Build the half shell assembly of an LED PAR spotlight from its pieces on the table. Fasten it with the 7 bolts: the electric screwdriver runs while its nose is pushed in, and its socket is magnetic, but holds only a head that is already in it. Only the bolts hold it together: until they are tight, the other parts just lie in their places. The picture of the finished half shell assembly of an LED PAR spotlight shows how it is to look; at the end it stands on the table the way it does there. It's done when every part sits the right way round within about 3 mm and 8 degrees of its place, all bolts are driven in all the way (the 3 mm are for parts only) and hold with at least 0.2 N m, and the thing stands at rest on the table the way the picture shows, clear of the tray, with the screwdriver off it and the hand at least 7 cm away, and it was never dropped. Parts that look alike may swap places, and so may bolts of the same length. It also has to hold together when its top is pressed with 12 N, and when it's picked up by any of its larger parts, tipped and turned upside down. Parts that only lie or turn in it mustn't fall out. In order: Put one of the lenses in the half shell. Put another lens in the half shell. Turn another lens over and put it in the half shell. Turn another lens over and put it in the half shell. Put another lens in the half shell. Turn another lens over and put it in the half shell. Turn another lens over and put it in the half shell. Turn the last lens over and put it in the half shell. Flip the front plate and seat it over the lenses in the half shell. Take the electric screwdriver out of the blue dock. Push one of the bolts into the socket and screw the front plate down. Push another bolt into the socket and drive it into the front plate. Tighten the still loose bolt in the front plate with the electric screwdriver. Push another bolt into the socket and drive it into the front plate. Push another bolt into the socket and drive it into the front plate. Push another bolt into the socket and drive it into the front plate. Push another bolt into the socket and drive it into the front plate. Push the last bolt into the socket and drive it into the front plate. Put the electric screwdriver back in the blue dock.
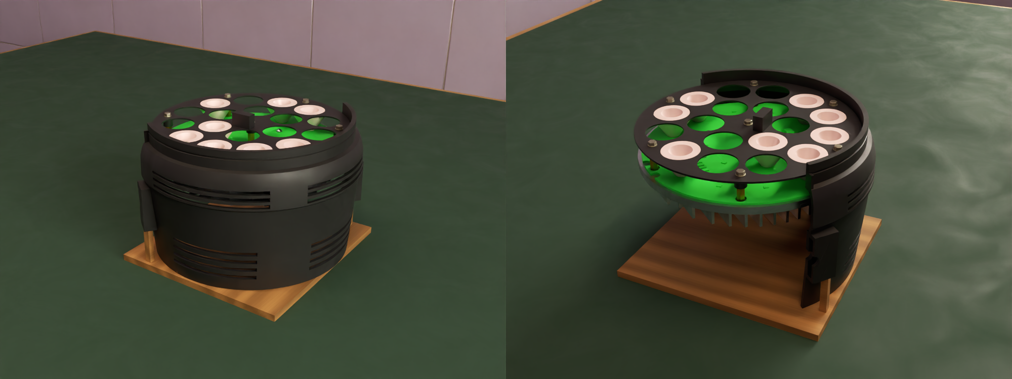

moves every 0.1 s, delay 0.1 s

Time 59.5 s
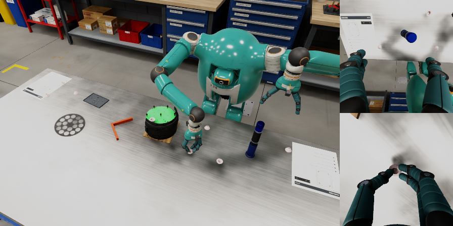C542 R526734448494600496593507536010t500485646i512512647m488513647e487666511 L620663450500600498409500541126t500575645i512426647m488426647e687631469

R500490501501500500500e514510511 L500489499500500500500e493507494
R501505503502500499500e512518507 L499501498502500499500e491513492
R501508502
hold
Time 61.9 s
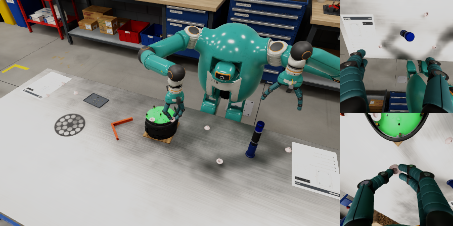C542 R499688463494600494590508543010t500485646i512512647m488513647e466645532 L620659450500600499409500541126t500575645i512426647m488426647e685634466

R470517531501497501500
R475527528501497501500
R481531524501497501500
R486528519501498501500
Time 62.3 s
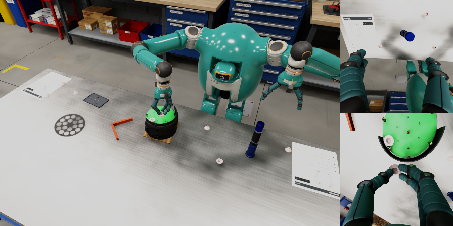C542 R487697476492600495588509547010t500485646i512512647m488513647e458648546 L620659450500600499409500541126t500575645i512426647m488426647e685634466

R491521512
R495513506500499501500
hold
hold
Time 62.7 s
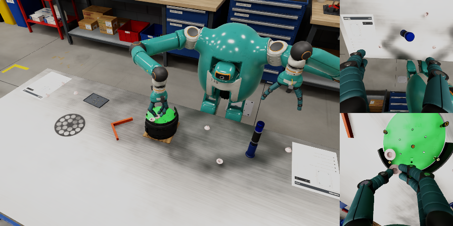C542 R484705481491600496587510549010t500485646i512512647m488513647e456651550 L620659450500600499409500541126t500575645i512426647m488426647e685634466

R500500500
hold
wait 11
R500502500
R500506500
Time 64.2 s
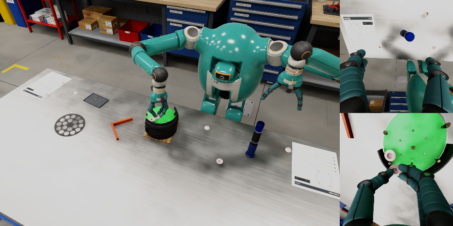C542 R483705481491599495587510549010t500485646i512512647m488513647e456651550 L620659450500600499409500541126t500575645i512426647m488426647e685634466

R500511500500500499500
R500514500
R500514501
R501512500499500500500
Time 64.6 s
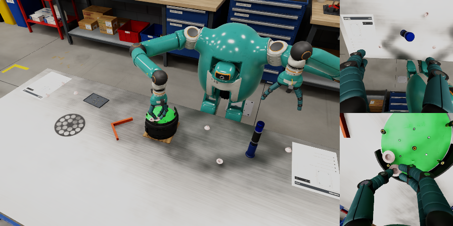C542 R483710481492600496587509549010t500485646i512512647m488513647e456653551 L620659450500600499409500541126t500575645i512426647m488426647e685634466

R501509500
R500506500
R500503500
hold
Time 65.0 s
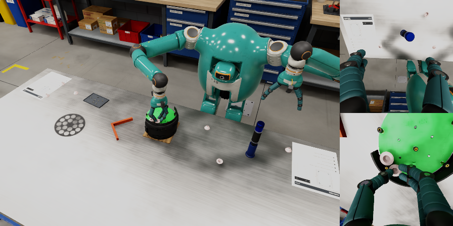C542 R484713481492600495587510548010t500485646i512512647m488513647e456655551 L620659450500600499409500541126t500575645i512426647m488426647e685634466

hold
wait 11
R500501500
R500502500
hold
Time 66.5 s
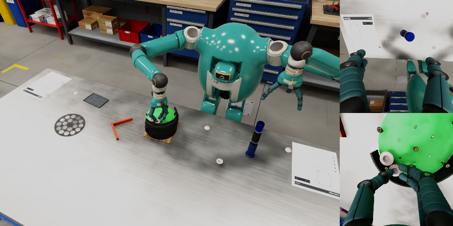C542 R484713481492600495587510548010t500485646i512512647m488513647e456655551 L620659450500600499409500541126t500575645i512426647m488426647e685634466

R501501500
R501501500
R500502500
hold
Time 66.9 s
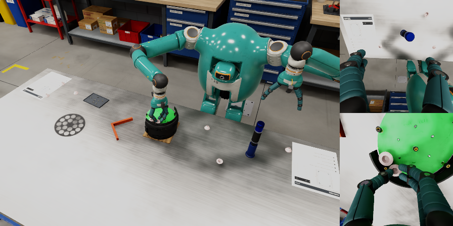C542 R484714481492600495587510549010t500485646i512512647m488513647e456655551 L620659450500600499409500541126t500575645i512426647m488426647e685634466

R500500500
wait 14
R500500500500500501500
R500500500500500502500
hold
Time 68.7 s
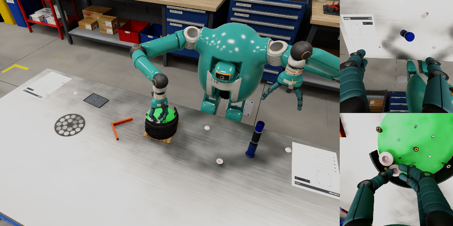C542 R484714481491599495587511549010t500485646i512512647m488513647e456655551 L620659450500600499409500541126t500575645i512426647m488426647e685634466

hold
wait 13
Rm500496498
Rt500504498i500499499m500498498
Rt500499499i500502500m500502499
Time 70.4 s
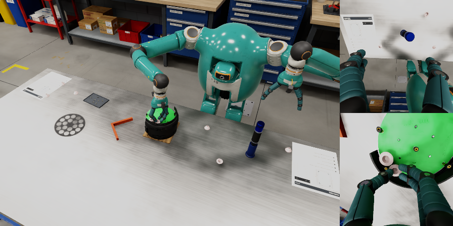C542 R484714481490599495587511549010t500485646i512512647m488513647e456655551 L620659450500600499409500541126t500575645i512426647m488426647e685634466

Rt500497500i500504500m500504500
Ri500504500
Rt500498500
Rm500501500
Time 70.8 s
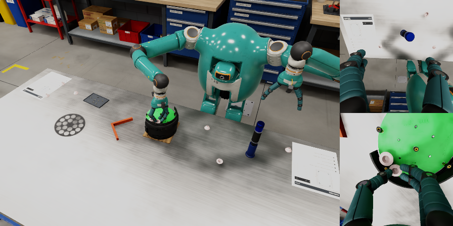C542 R484714481490599495587511548017t500483646i512516647m488516647e456655551 L620659450500600499409500541126t500575645i512426647m488426647e685634466

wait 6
R500499499
R500494500
R500489500
R500487500
R500488500
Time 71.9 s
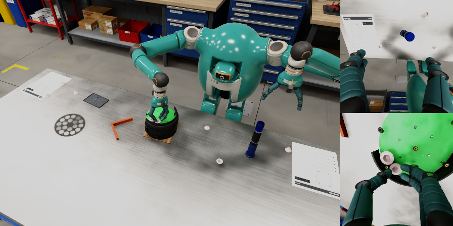C542 R484711480490599495587511549017t500482646i512517647m488517647e456653550 L620659450500600499409500541126t500575645i512426647m488426647e685634466

hold
hold
hold
hold
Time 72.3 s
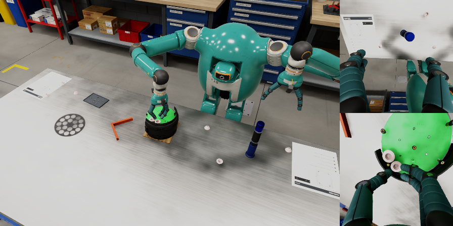C542 R484708481490599495587511549017t500482646i512517647m488517647e456653550 L620659450500600499409500541126t500575645i512426647m488426647e685634466

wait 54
L500496500
L501493500t500497500i500503500m500503500
L504496501500498500500t500496501i500503501m500503501e504493504
L507503501500497500500t500491503i500507502m500507502e511491510
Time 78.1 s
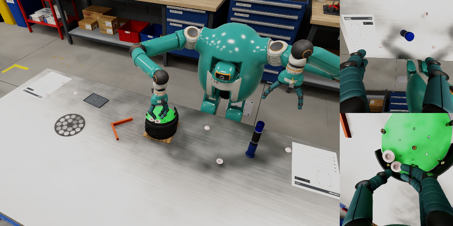C542 R484708480490599495587511549017t500482646i512517647m488517647e456653550 L620658450500600499409500540126t500572646i512428647m488428647e685633467

L513517501500495500500t500482505i500514504m500514504e521489519
L519531501500493500500t500479504i500516504m500516504
L522545502501491500500t500479503i500516503m500516503
R500500500 L523548501500490500500t500486500i500511501m500511501
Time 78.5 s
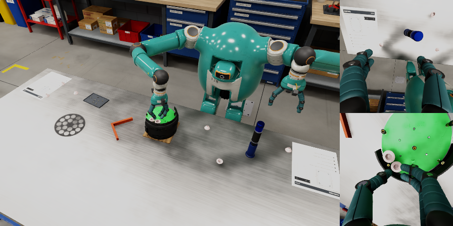C542 R484709481490599495587511548017t500482646i512517647m488517647e456652551 L628670451500600500405500531089t500551651i512444651m488444651e695630476

L524548502499490500500t500491499i500508500m500508500
L523549503500491500500t500493498i500507499m500507499
L523549503500491500500t500493497i500508498m500508498
L523549502500490501500t500492496i500509497m500509497
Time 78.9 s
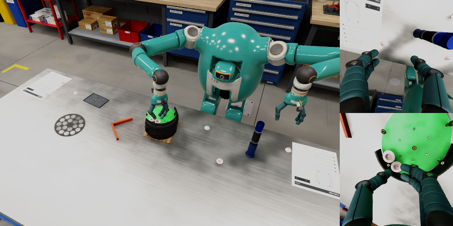C542 R484708481490599495587511548017t500482646i512517647m488517647e456652551 L638692452500600500402501517067t500539649i512455650m488455650e703627487

L523550502500490501500t500489495i500511496m500511496
L524551502500491500500t500484494i500516495m500516495
L524550502499491500500t500486495i500514496m500514496
L524548502499491500500t500492496i500509497m500509497
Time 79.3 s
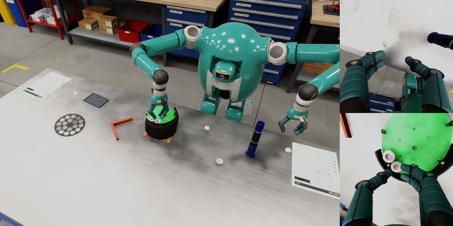C542 R484708481490599495587511548017t500482646i512517647m488517647e456652551 L648713453500600500400500503033t500523643i512472645m488472645e706627491

L522545502500491500500
L519540502500492500500t500500498i500501498m500501498
L514530502500494500500t500500498i500500498m500500498e500507497
L509520501500496499500t500498498i500502498m500502498
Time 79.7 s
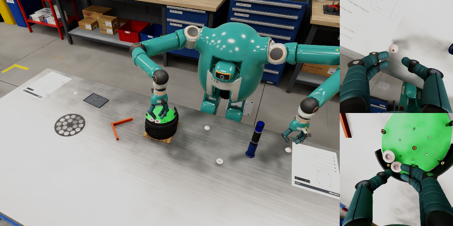C542 R484708481490599495587511549017t500482646i512517647m488517647e456652551 L656731454500600500400500492027t500520640i512476642m488476642e707631490

L504509500t500498497i500502498m500502498
L502503500i500502498m500502498
L501500500
Lt500500499i500500499m500500499
Lt500500499i500500499m500500499
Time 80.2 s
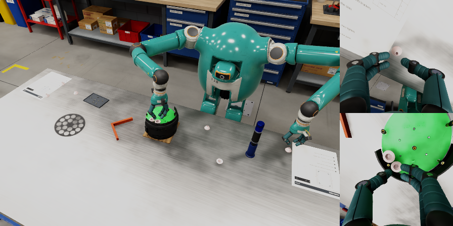C542 R484708481490599495587511548017t500482646i512517647m488517647e456652551 L657733454501600500400501490022t500518636i512478639m488478639e707631490

hold
Lt500500499i500500499m500500499
hold
Lt500500499i500500499m500500499
Li500500499m500500499
Lt500501498i500500498m500500498
Lt500500497i500503495m500503495
Lt500510498i500496493m500496493
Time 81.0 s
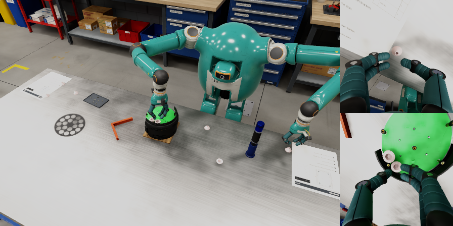C542 R484708481490599495587511548017t500482646i512517647m488517647e456652551 L657733454501600500400501490022t500518634i512479638m488479638e707631490

Lt500508498i500496495m500496495
hold
Lt500502498i500498499m500498499
hold
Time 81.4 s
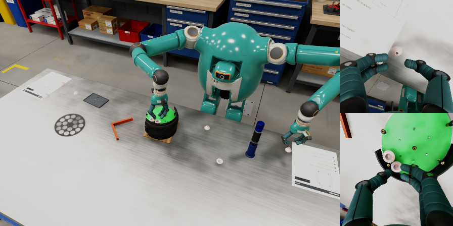C542 R484708481490599495587511549017t500482646i512517647m488517647e456652551 L657733454501600500400501490032t500526630i512476631m488476631e707631490

L500504500t500500499
L500509500
L500516500
L500522500
L500524500
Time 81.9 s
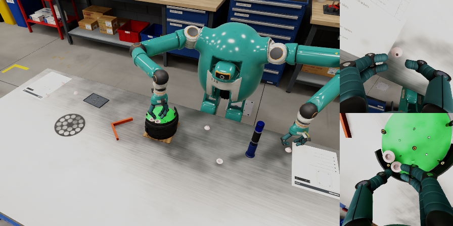C542 R484708481490599495587511549017t500482646i512517647m488517647e456652551 L657737454501600500400501490033t500526629i512476631m488476631e707634489

L500523499499500501500
L500517499
L500510500
L500505501
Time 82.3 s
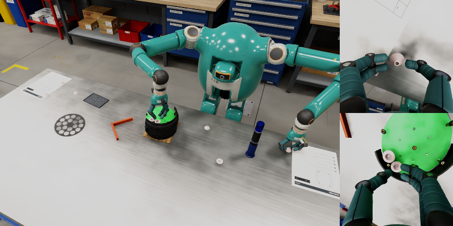C542 R484708481490599495587511549017t500482646i512517647m488517647e456652551 L657746454500600500400500490033t500526629i512476631m488476631e706641486

hold
L500500500
hold
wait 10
L500501500
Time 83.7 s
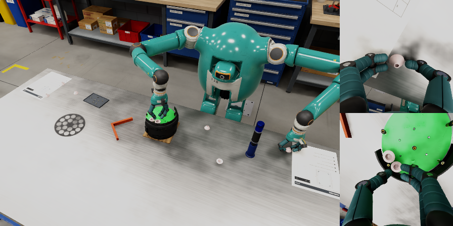C542 R484708481490599495587511549017t500482646i512517647m488517647e456652551 L657747454500600499400500490033t500526629i512476631m488476631e706642486

L500503500
L499503500
L499503500
hold
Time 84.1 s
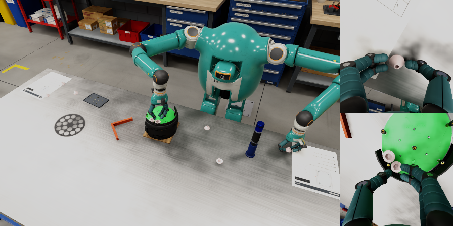C542 R484708481490599495587511549017t500482646i512517647m488517647e456652551 L657748454500600499400500490033t500526629i512476630m488476630e706642486

L500501500
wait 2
Lm500500501
Li500500501
Le501505501
hold
Lt500495500i500505500m500505500
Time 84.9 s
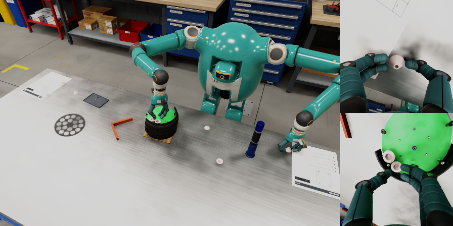C542 R484709481490599495587511549017t500482646i512517647m488517647e456653550 L657748454500600500400500490032t500526629i512476630m488476630e706643486

hold
Li500505500m500505500
L500500500t500497500i500505500m500505500
Lt500502500i500505500m500500501
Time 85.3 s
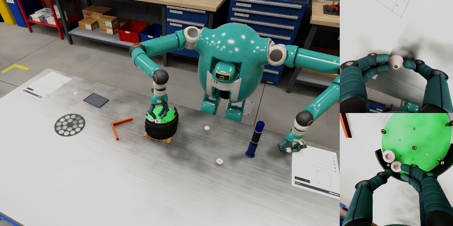C542 R484708481490599495587511549017t500482646i512517647m488517647e456653550 L657748454500600500400500490024t500521629i512481630m488480630e706643486

L500501500t500501500i500500499m500500499
Lt500499499i500501499m500501499
Lt500497498m500502499
Lt500497499i500502500m500503500
Lt500497499
hold
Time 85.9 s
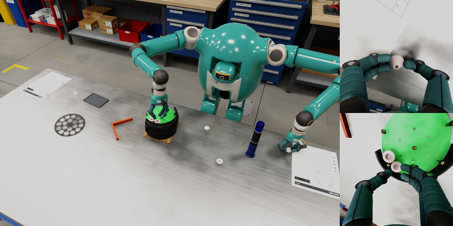C542 R484708481490599495587511549017t500482646i512517647m488517647e456653550 L657748454500600499400500490022t500521629i512482630m488482630e706643486

Lt500497499i500503499e501505501
Lm500503499
L500500500
L500496500
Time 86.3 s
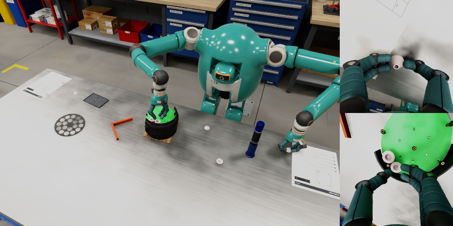C542 R484708481490599495587511548017t500482646i512517647m488517647e456653550 L657748454500600500400500490022t500521629i512483630m488482630e707644487

L500494500
hold
L500498500
hold
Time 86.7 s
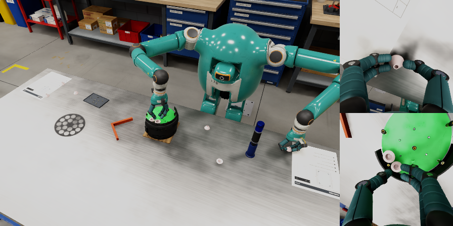C542 R484708481490599495587511548017t500482646i512517647m488517647e456653550 L657746454500600499400500490021t500521629i512483630m488482630e707643487

hold
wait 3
R501498500 L500498500
R502493500500501499500 L499493500
R507486501498503495500 L497484500501499501500
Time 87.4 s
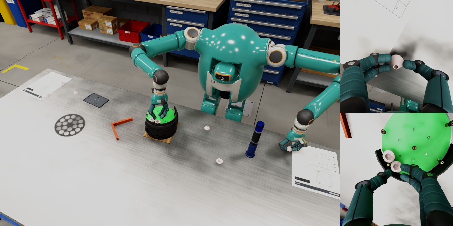C542 R484707481491599495587511548017t500482646i512517647m488517647e456653550 L657745454500600499400500490021t500521629i512483630m488482630e707642487

R513479503495506490500 L493476502502498503500
R520475505493509483500 L488467504504496507500
R526473506492512476500e493494527 L482460505505495510500
R532472507491514470500 L477456506506494512500
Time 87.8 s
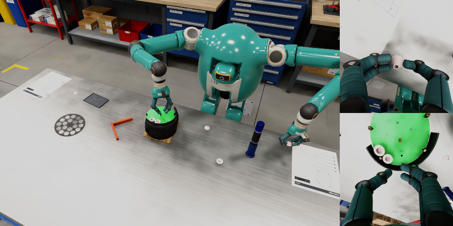C542 R493697482513598485593493536017t500482646i512517647m488517647e453650557 L652731455490599504402491485021t500521629i512483630m488482630e707631490

R534471506492515467500 L474456506507494513500
R535475507495515465500 L473458508509493514500
R535473506496514465500 L473455507509493514500
R536474506497512465500 L473455507509494514500
